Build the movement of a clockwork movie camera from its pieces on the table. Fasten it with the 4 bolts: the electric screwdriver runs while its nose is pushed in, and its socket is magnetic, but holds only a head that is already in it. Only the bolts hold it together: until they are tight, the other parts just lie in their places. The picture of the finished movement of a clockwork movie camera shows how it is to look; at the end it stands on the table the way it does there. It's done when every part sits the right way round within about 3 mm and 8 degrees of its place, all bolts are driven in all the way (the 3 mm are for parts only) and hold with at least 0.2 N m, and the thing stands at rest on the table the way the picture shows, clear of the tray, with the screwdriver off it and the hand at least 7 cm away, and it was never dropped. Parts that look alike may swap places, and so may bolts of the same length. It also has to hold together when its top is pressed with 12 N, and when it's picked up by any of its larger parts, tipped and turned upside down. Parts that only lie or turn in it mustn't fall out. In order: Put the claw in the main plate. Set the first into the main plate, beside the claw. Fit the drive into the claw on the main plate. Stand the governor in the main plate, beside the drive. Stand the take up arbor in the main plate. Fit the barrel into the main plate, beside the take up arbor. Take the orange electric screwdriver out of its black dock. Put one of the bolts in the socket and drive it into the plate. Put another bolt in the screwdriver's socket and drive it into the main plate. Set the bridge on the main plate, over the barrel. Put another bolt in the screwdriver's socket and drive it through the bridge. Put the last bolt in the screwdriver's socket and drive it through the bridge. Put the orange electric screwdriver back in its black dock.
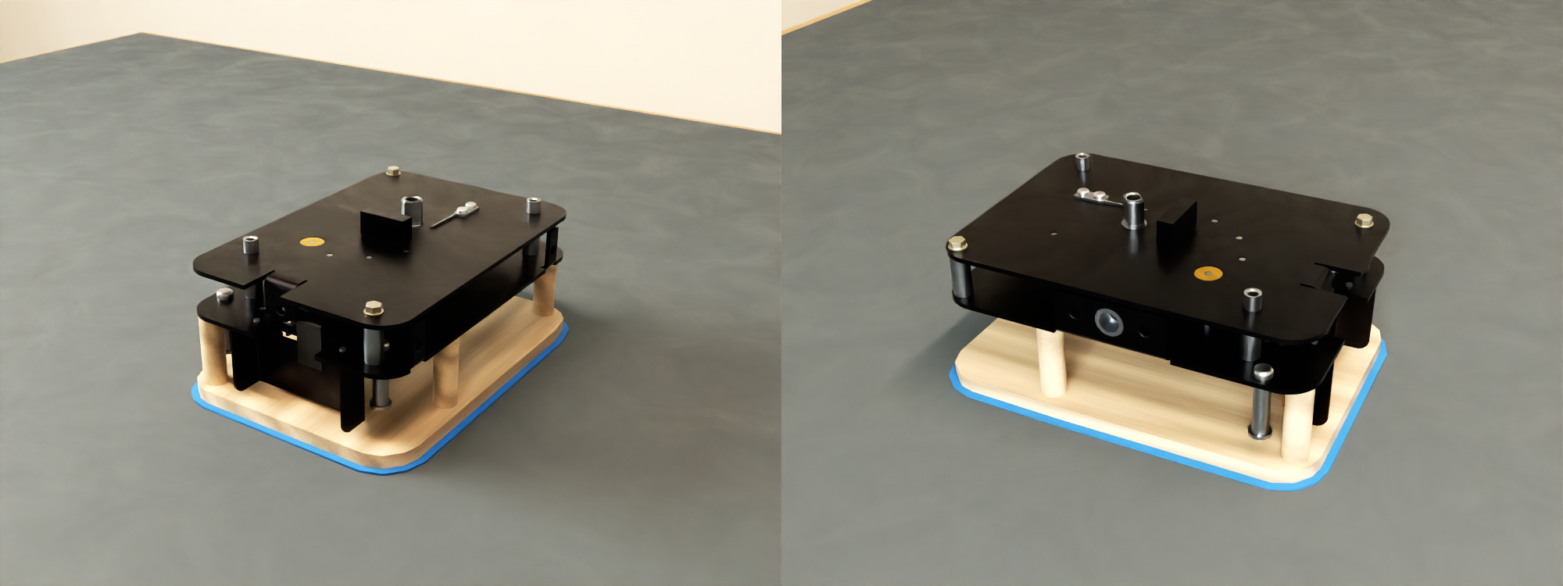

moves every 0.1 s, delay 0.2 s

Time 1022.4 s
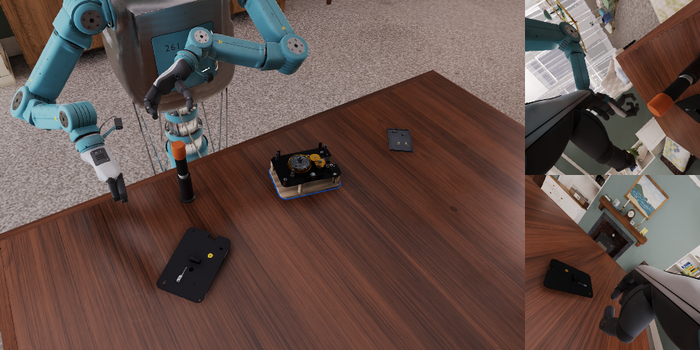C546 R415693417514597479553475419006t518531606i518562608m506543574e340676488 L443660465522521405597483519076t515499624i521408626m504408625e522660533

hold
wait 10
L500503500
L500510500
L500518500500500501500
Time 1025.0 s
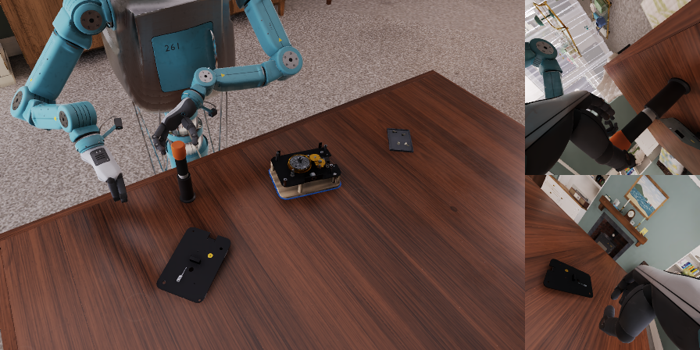C546 R415693417514597479552475419006t518531606i518562608m506543574e340676488 L443691464522521405597483518076t515499624i521408626m504408625e520677547

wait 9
L500500499
L501500494
L503500486t500499500i500501500
L506501476500499499500t500497500m500501500
L508500468t500492501i500504501m500503500
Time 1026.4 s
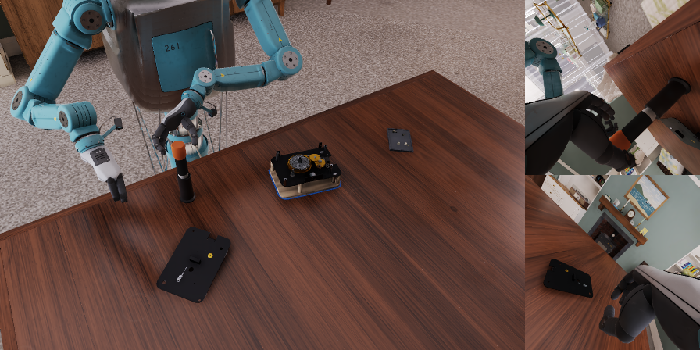C546 R415693417514597479552475419006t518531606i518562608m506543574e340676488 L444691463522521405597483518076t515499624i521408626m504408625e520676546

L508500467t500483500i500510500m500507499
L507500471t501480499i500513500m500508499
L505500478t501475497i500516499m500510499
L504500484t502473494i500519497m500514499
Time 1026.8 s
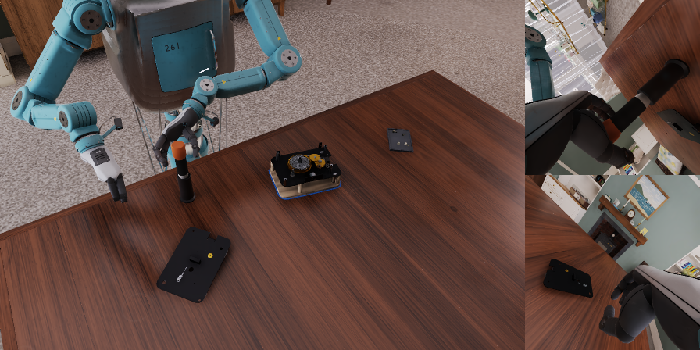C546 R415693417514597479552475419006t518531606i518562608m506543574e340676488 L447692450523521405597482519060t515488625i521415626m504412625e518671539

L503500488i500517496m500515498
L503500490t499513502i500497500m500503501
L501500494i500490502
hold
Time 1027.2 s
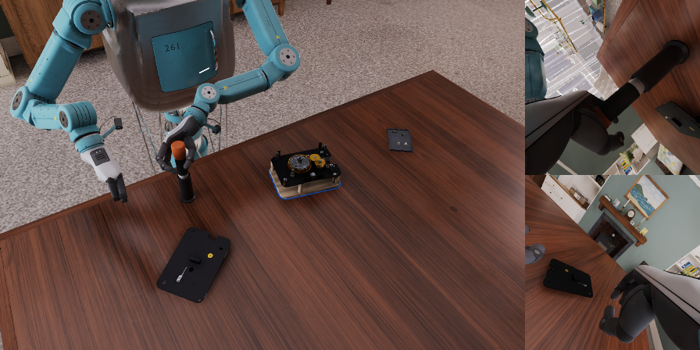C546 R415693417514597479552475419006t518531606i518562608m506543574e340676488 L449692443523521405597482519014t517460620i521436623m504428623e517669537

hold
hold
Le497507505
hold
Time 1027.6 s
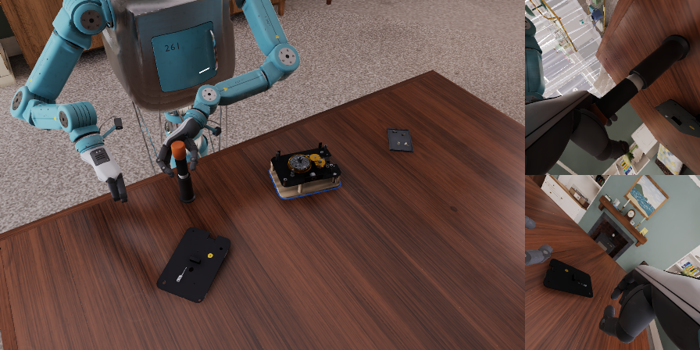C546 R415693417514597479552475419006t518531606i518562608m506543574e340676488 L449691442523521405597482519043t515482625i521424626m504424625e516669536

Li500501500
Lt503495499i500514495m500506498
Lt510483496i500530478m501523486
Lt515469490i499535453m501537460
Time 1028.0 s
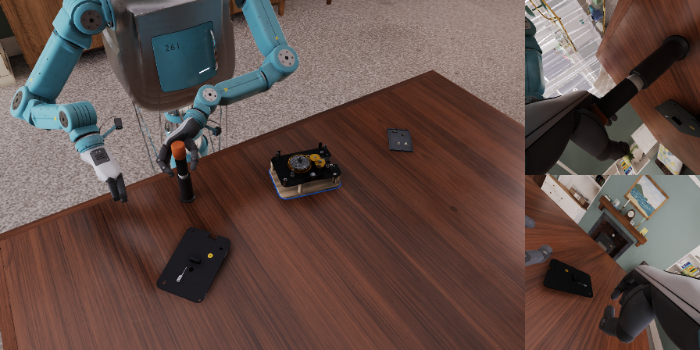C546 R415693417514597479552475419006t518531606i518562608m506543574e340676488 L449691442523521405597482519043t515482625i521425625m504424625e516671538

Lt515461482i500520447m501530446
Lt508468482
Lt505481487i500497481
Lt502491491i500495483m500499489
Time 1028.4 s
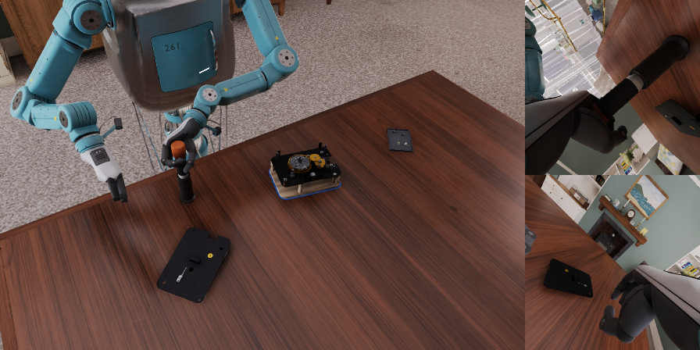C546 R415693417514597479552475419006t518531606i518562608m506543574e340676488 L449692442523521405596482519000t531449613i520462580m505461580e516671538

Lt501491491i500494482m500499488
L499500501t501491492i501493481m500498487
Li501492480m500497486
Lt500494496i501491480m500496485
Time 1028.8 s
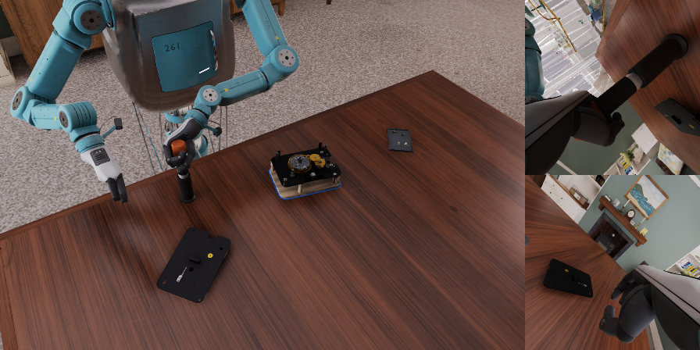C546 R415693417514597479552475419006t518531606i518562608m506543574e340676488 L449691441523520405596482519000t534440604i520462578m505462576e516671538

Lt499493496i501490480m500495484
L499500500m500495483
Lt499493496i501491479m500494483
L499500499t499492496i501490480m500493481
Li501491478
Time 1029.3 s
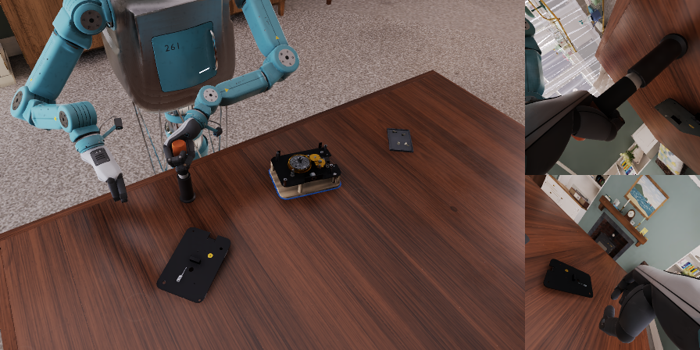C546 R415693417514597479552475419006t518531606i518562608m506543574e340676488 L449692441522520405597482519000t535438602i520463577m505463575e516671537

L499499499i501490479m500494481
L500499498t499491495i501491478m500494480
Lt499490495
L500499498t498490494i500491477
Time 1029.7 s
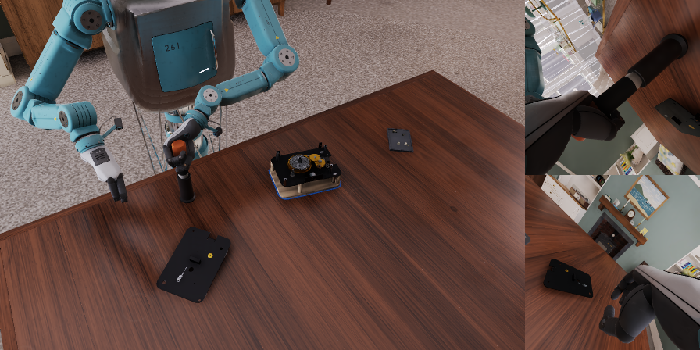C546 R415693417514597479552475419006t518531606i518562608m506543574e340676488 L449692441522521405597482518000t535437603i520463577m505463575e516670537

Lt498489493m500494479
L500498497
L500495497t498488492
L500488497i501491477
L500480497t498487492m500494478
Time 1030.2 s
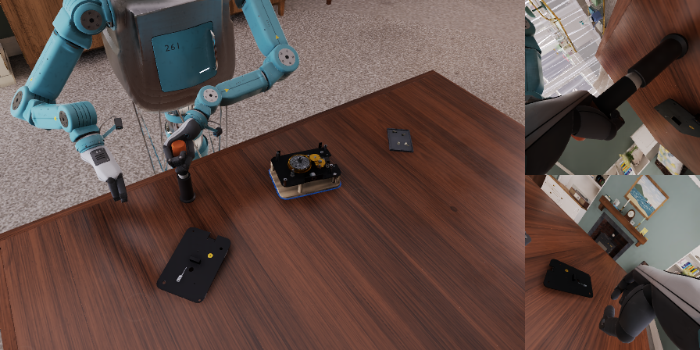C546 R415693417514597479552475419006t518531606i518562608m506543574e340676488 L449692441522522405597482518000t535437603i520464576m505464574e516670536

L500472498t498487491i501491476
L500468499i501491475
L500466499m501494478
L500466499m501494477
